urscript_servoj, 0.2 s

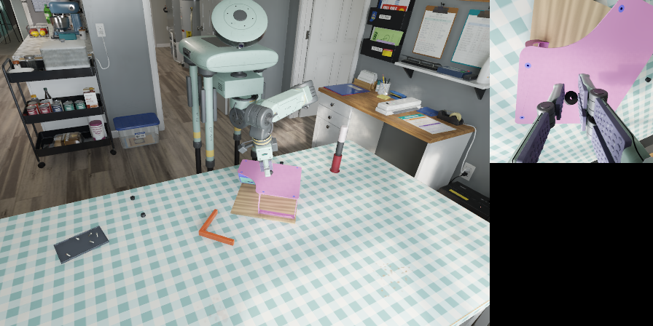R joints -29 120 88 92 60 109 49, 669 -118 187, -14 27 -95, -91 35 23, 17. Torso joints 556. Base. Camera 1458 -608 777, -76 38 -52, 43 90 3
servoj([-0.5130, 2.0940, 1.5294, 1.5982, 1.0414, 1.9030, 0.8580])
rq_move(219)
set_torso([0.556])
set_base([0.000, 0.000, 0.0000])

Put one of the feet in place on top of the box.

servoj([-0.5535, 2.0919, 1.5492, 1.5952, 1.1063, 1.8490, 0.7728])
rq_move(239)
